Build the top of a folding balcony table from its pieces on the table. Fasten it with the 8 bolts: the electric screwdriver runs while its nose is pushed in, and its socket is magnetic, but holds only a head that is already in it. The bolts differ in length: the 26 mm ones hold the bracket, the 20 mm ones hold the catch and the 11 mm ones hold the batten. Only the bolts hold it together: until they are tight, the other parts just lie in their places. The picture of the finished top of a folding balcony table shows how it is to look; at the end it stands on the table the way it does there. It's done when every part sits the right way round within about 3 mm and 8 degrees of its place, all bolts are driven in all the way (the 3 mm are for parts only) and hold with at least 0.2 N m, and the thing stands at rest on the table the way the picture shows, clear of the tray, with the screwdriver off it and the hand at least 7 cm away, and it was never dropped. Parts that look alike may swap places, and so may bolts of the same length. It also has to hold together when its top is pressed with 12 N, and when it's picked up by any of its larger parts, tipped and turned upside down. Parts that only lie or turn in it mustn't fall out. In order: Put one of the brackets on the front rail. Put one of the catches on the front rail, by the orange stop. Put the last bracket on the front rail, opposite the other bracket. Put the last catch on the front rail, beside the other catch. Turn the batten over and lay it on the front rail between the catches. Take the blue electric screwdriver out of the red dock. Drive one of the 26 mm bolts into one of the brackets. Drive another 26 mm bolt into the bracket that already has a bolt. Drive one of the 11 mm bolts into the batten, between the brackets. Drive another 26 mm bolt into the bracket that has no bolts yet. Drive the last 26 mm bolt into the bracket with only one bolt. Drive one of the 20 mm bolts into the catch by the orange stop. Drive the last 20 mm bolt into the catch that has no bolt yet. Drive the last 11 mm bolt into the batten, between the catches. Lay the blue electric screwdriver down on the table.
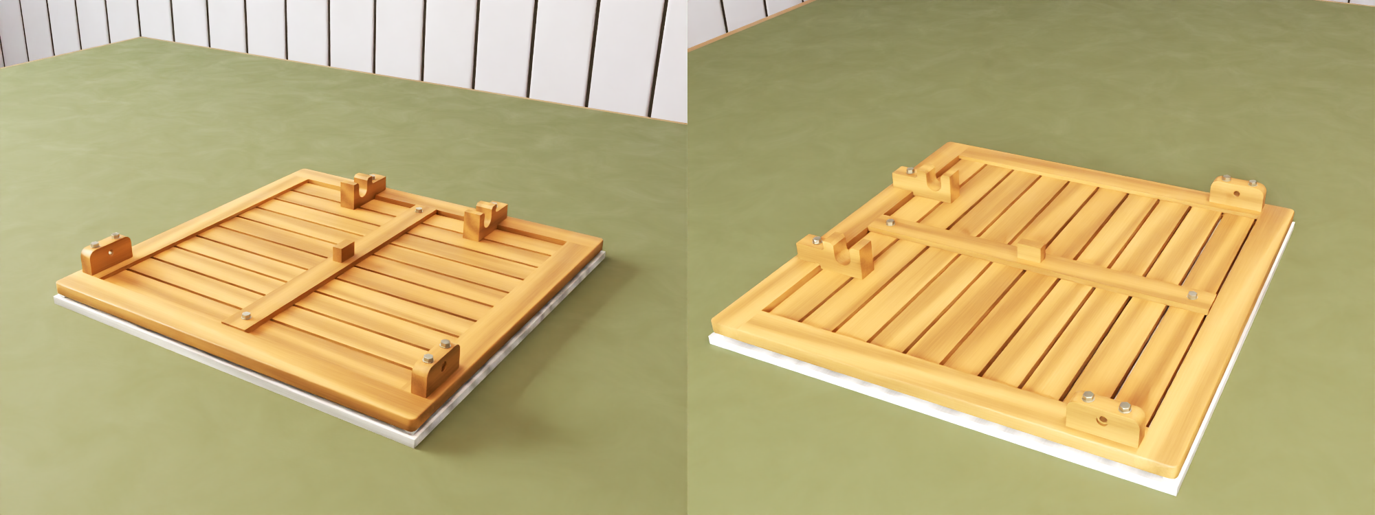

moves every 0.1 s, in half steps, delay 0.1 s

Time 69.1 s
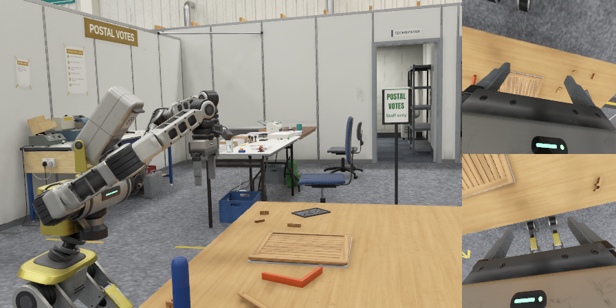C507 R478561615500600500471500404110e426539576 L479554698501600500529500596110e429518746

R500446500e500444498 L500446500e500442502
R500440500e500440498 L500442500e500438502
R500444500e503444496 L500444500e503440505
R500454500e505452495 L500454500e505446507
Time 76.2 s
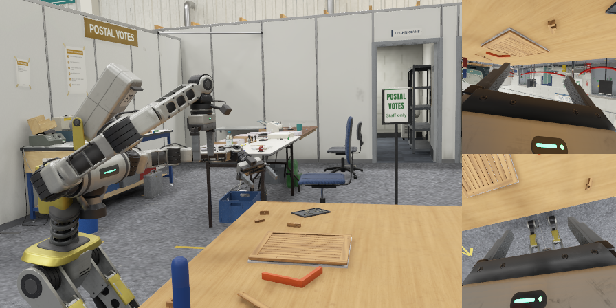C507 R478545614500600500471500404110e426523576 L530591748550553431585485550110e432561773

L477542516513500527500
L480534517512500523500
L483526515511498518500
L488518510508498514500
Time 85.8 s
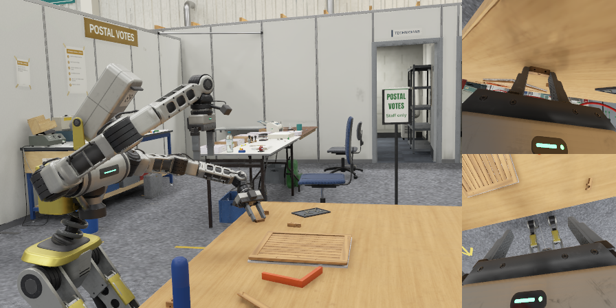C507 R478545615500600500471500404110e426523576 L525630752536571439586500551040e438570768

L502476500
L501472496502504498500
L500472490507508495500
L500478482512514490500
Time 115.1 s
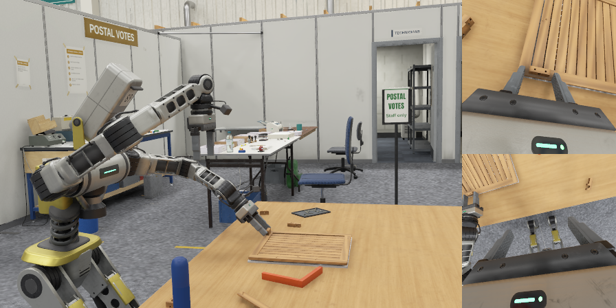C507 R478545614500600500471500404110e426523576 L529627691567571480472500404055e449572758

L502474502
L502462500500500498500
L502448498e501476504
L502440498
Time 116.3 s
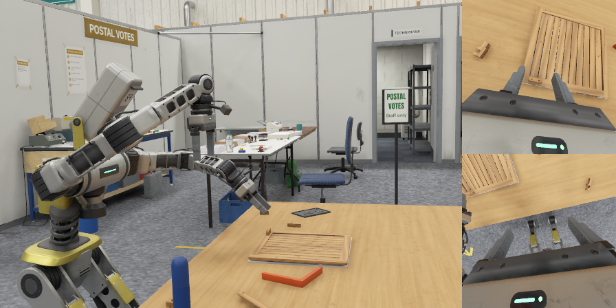C507 R478545614500600500471500404110e426523576 L529606691568571480472500404055e449565760

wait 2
B501500502
R503500507500498500500 L498502510500498500500 B504500511
R508500520500494500500 L492502529500494500500 B509500526
R515500538500490500500 L487502555500490500500 B515501543
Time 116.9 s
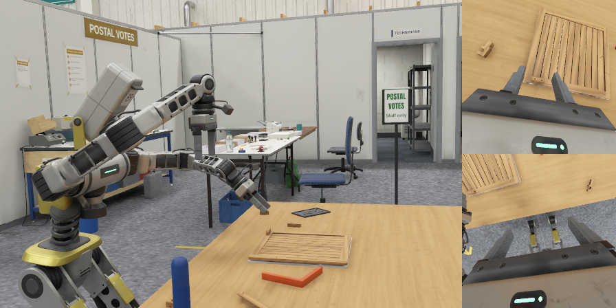C507 R481545619500600500476500403110e431522579 L529606698569571484477500403055e446565763

R517500550500488500500 L480500570500488500500 B520501556
R512500551500488500500 L477500567498488500500 B523501565
R506500540500490500500 L478500553500490500500 B524501570
R503500527500492500500 L481502535500494500500 B524502570
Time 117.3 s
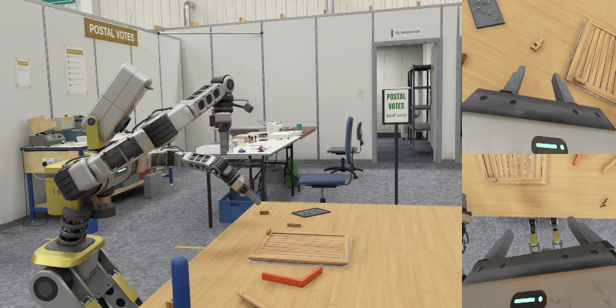C507 R495545645500600500499500400110e448522594 L523606733571570500500500400055e430563775

B522502565
R501500496500502498500 L503500496 B519501556
R500500480500506498500 L517498477500504502500 B515500544
R503500464500508500500 L530498461500508500500 B510500528
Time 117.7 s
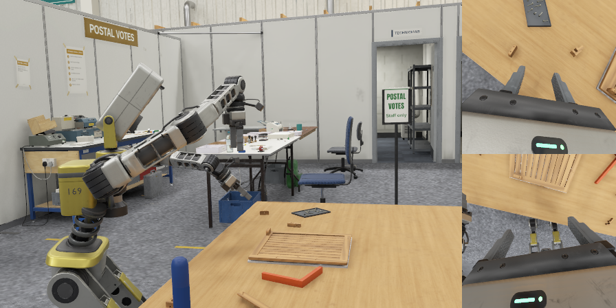C507 R504545668500600500519500402110e468522612 L514606759570570514520500402055e412563784

R505500452500512500500 L543500449502512500500 B505500511
R503500444500514500500 L549500438502514500500e560506483 B509500494
R502500437500516500500 L553498429500516500500 B523500477
R506502438500516502500e499498441 L553500429500516500500 B539499464
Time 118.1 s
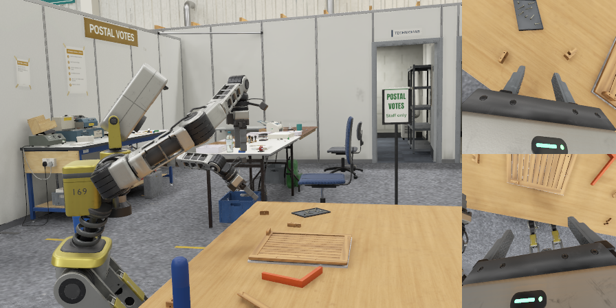C507 R507545660501600499512499401110e475523607 L524606751570570509513500401055e420564783

R506502446502514502500 L547504436500514500500 B550498455
R500500459500510500500 L530500449500510500500 B554498452
R497500475500506500500 L517500467500506500500 B551498454
R497500493 L503500493 B541498463
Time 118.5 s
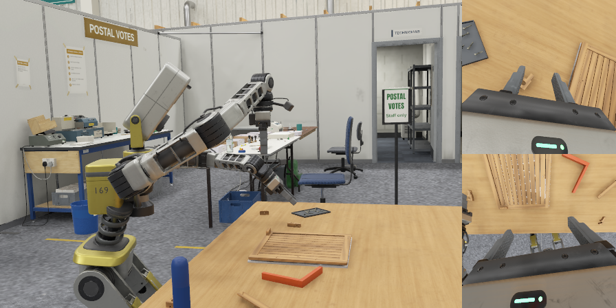C507 R527545635500600500489500401110e486523587 L563606720570571493491500400055e465566773

R500498512500496500500 L490498518500496500500 B526499476
R502496531500492500500 L479496543500492500500 B509500489
R503496539498490500500 L476498548498490498500 B500500489
R500498520 L487498526 B497500477
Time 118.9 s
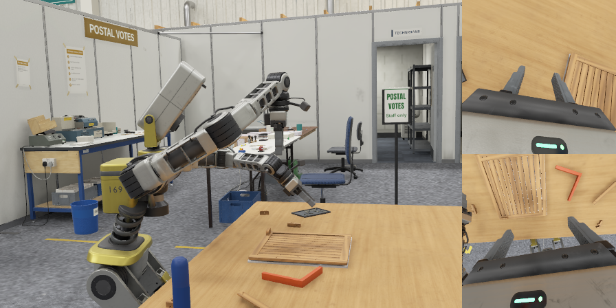C507 R536545631499600500486500401110e493523582 L575606715570571491488500401055e485566768

R499500484500504500500 L506500479500504500500 B499500460
R494502458502510500500 L521500445502510500500 B500500446
R487502453502512500500 L519498434502512500500 B501500436
R483500460500510500500 L513498441500510500500 B501500430
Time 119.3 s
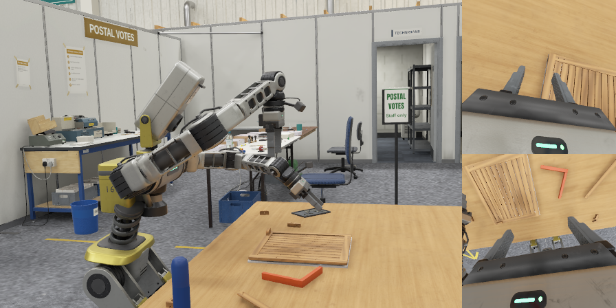C507 R530545613500600500471500404110e484523574 L581606689568571480472500404055e497566761

R485500471500508500500e483496472 L506500456500508500500 B500500428
R491500484 L501500474 B500500429
L500500492 B500500434
R503500507 L500500510 B500500442
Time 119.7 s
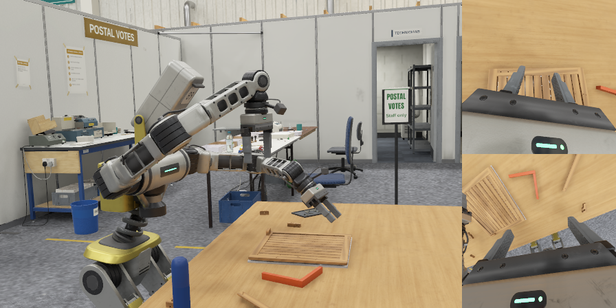C507 R515545586500600500448500415110e461523557 L585606647561571464448500414055e521567736

R513500517500496500500 L502502531500496500500 B500500453
R521498529498492500500 L505500548500492500500 B500500467
R530500536498488500500 L508500563500488500500 B500500483
R533500541500486500500 L508500573498488500500
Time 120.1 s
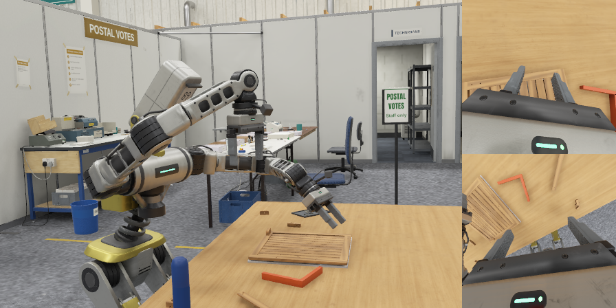C507 R509545579500600500440500420110e449522555 L583606634557571459441501419055e530567724

R529500538500488500500 L507500569498488500500e478486549
R521500527500492500500 L505500548500492500500
R512500512 L502498523500496500500
R503500505500498500500 L498500508
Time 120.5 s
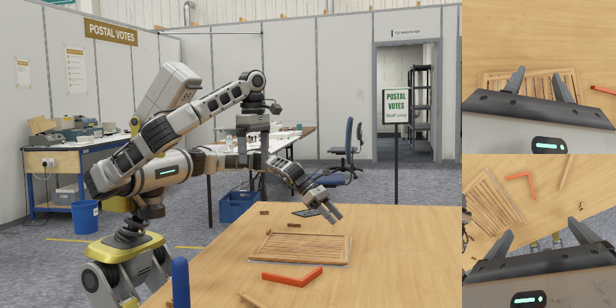C507 R515545586500600500446500416110e454522562 L585606646560570463447500415055e526565733

hold
R500500500
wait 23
L498500498
L493500493500502500500
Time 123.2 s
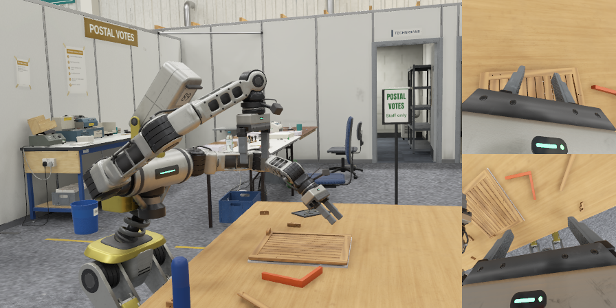C507 R515545586500600500447500415110e454522563 L585606646561570463447500415055e526565734

L481500484500506500513
L463502470500512502500
L447502457502518502500
L433502444501524504500
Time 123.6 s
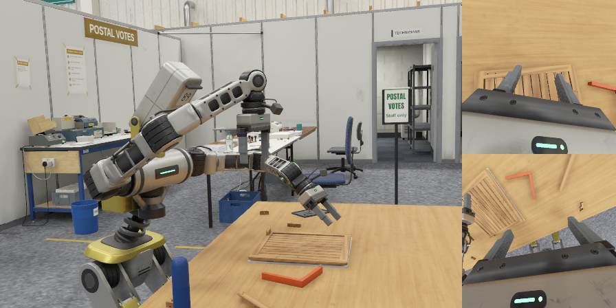C507 R515545586500600500447500415110e454522563 L580606643558571460444500417068e526565733

L421502436501528504500
L417504433501528504500
L416502429501528504500e517500463
L414502428501528504500
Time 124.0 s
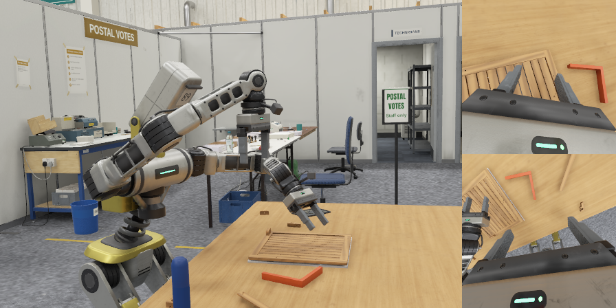C507 R515545586500600500447500415110e454522563 L563607628547573450428499431068e530566726

L411500432502530502500
L411502434500530502500
L413502434500528502500e516504448
L413506434500528502500
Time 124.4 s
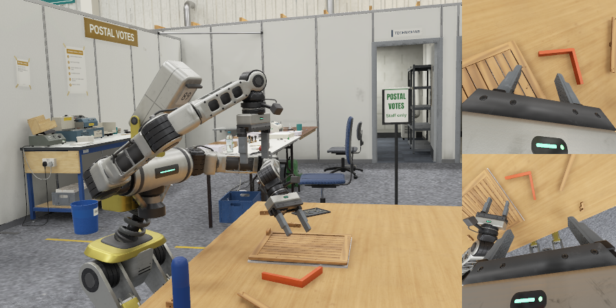C507 R515545586500600500447500415110e454522563 L546607615535574442416498446068e532567719

L415506433500528502500
L415508435500528502500
L415508435500528502500e508506430
L415510433500528502500
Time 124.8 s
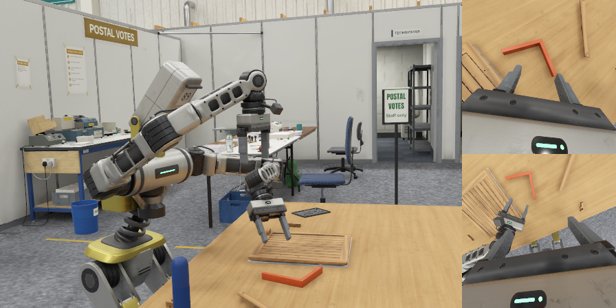C507 R515545586500600500447500415110e454522563 L528608601522574436407497464068e535569705

L417510433500528500500
L417510435498528500500
L417510437498528500500e492508427
L415510436498528500500
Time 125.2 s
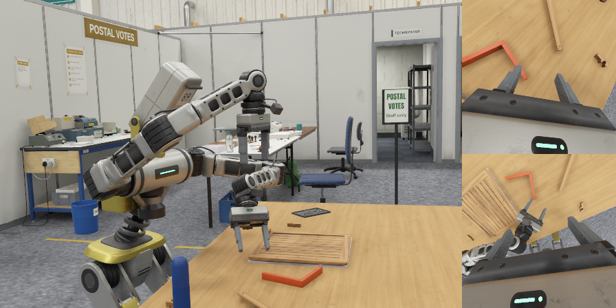C507 R515545586500600500447500415110e454522563 L508611585506574433401497487068e534572685

L415512435498528500500
L415512433498528500500
L418512431496528499500e471506421
L415516433496528499500
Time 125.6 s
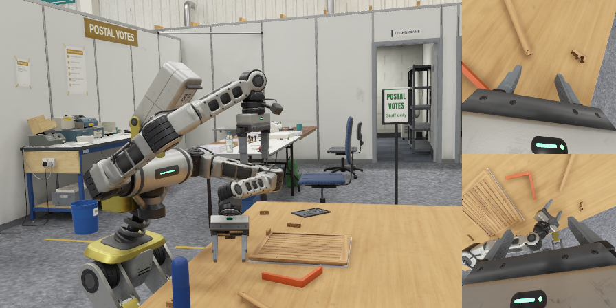C507 R515545586500600500447500415110e454522563 L492613573495573432400497505068e531574672

L415518435496528499500
L415516436496526499500
L418514439496526499500
L427516445496524499500
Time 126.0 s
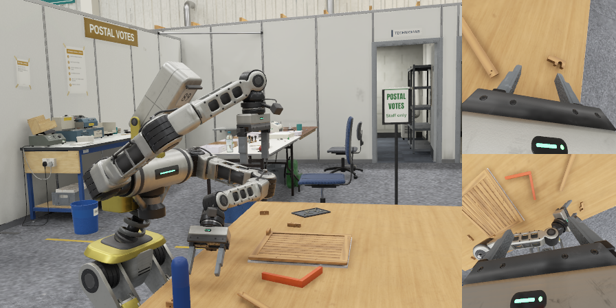C507 R515545586500600500447500415110e454522563 L474617559481572433403498525068e523576656

L442520454496520499500
L461524468498512500500
L479524482498508500500
L491518492
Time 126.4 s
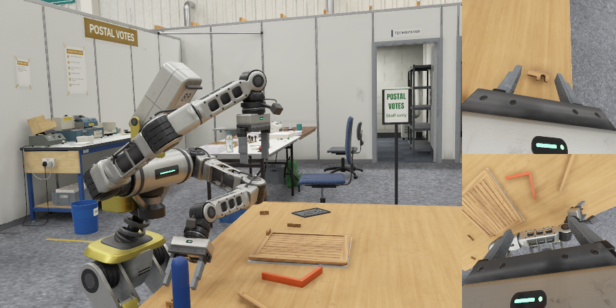C507 R515545586500600500447500415110e454522563 L461621549472571435408499539068e514578646

L498514500e498500500
hold
hold
L502500500
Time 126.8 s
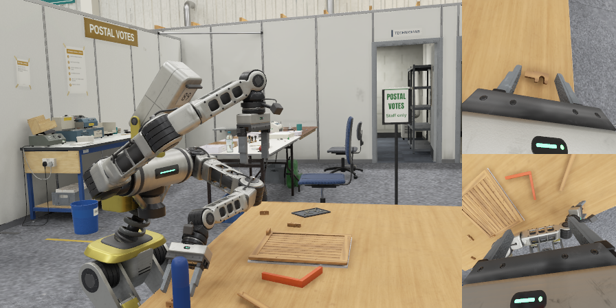C507 R515545586500600500447500415110e454522563 L460624548471570435409500541068e512579645

hold
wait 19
L500502500
L500506500
L500512500
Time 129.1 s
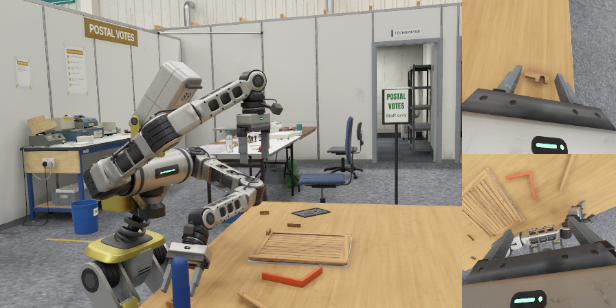C507 R515545586500600500447500415110e454522563 L460624548471570435409500540068e512579645

L500518500
L500524500
L500524500
L500520500
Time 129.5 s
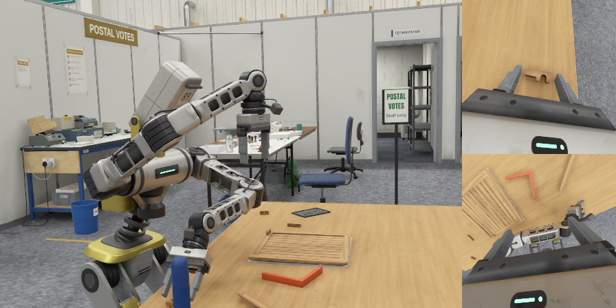C507 R515545586500600500447500415110e454522563 L460628548471570435409500540068e512581645

L502514500
L502508500
L502504500
hold
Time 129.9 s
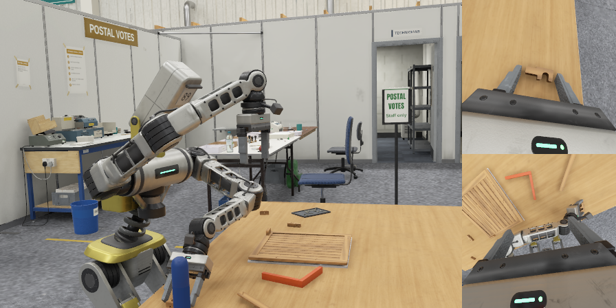C507 R515545586500600500447500415110e454522563 L460631548471570435409500541068e511582646

L500500500500500500460
L500500500500500500460
L500500500500500500460
L500500500500500500490
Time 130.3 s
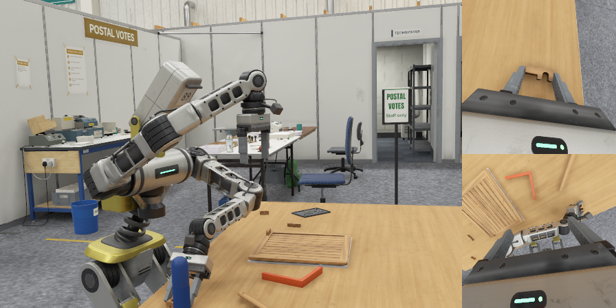C507 R515545586500600500447500415110e454522563 L460631548471570435409500540052e511583646

L500500500500500500490
L500500500500500500490
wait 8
L500496500
L498488500
L498480500
L502474500500500498500
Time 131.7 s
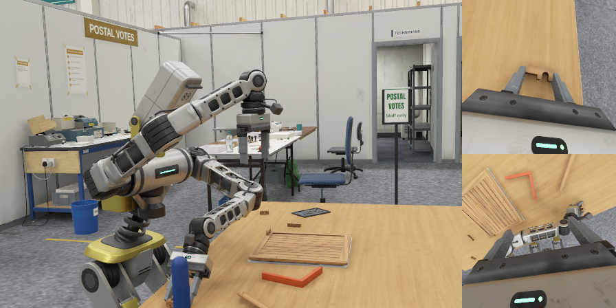C507 R515545586500600500447500415110e454522563 L460630548471570435409500541052e511582646

L507468505501502496500
L513464515503506493500
L526464532507512485500
L536466544510518478500
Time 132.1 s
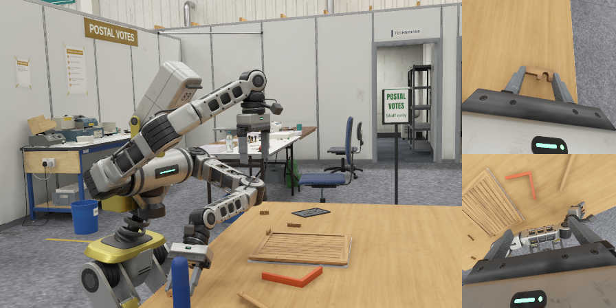C507 R515545586500600500447500415110e454522563 L462623550472573437410503543052e515575647

L543466551513520474500
L545468554516522471500
L546470556516522471500
L548474556516522471500
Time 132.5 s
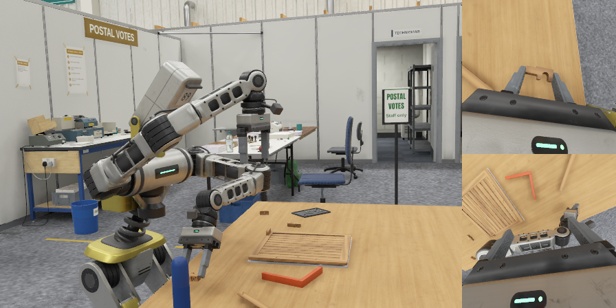C507 R515545586500600500447500415110e454522563 L470616560478582446418514555052e520567650

L548478558514522470500
L545482560514522470500
L548488558516522471500
L550490557516522471500
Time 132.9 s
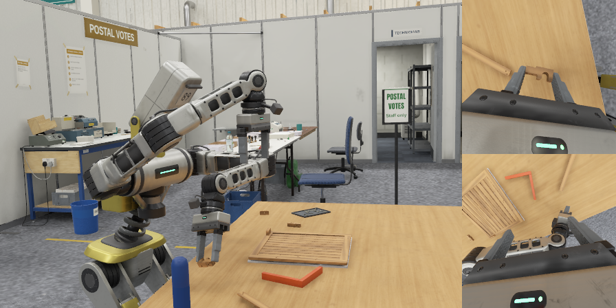C507 R515545586500600500447500415110e454522563 L480611572490590458432525569052e525557656

L550490557514522470500
L550490557514522470500
L552494555516520471500
L551498553516520471500e505464525
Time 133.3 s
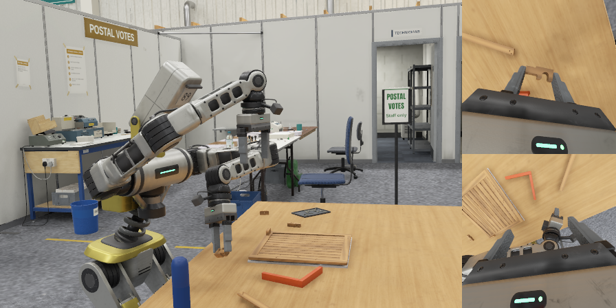C507 R515545586500600500447500415110e454522563 L492609585506595469453530583052e528548663

L551500553514522470500
L550500555514522470500
L550500555514522470500
L549502554514522470500
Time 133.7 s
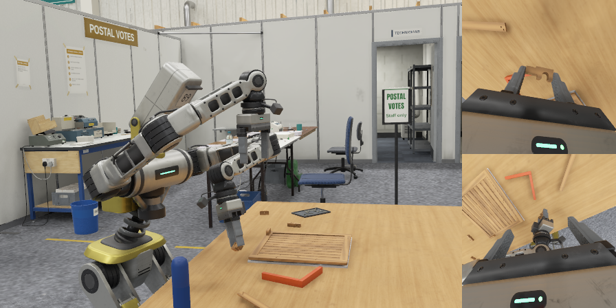C507 R515545586500600500447500415110e454522563 L502609595521595476471530591052e529543668

L550502555514520470500
L552506555514520470500
L552510557516522471500
L550514557516522471500
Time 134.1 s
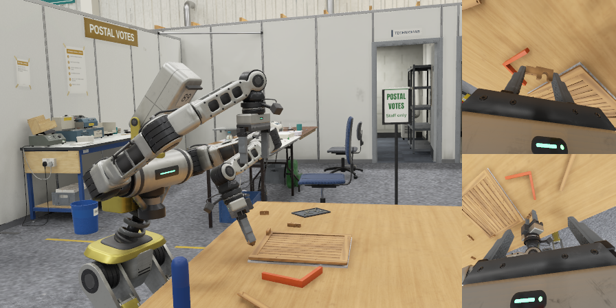C507 R515545586500600500447500415110e454522563 L514610609540590481494523597052e531538677

L549520554514522470500e503488525
L547524554514520470500
L543524551514520470500
L539524548514520472500
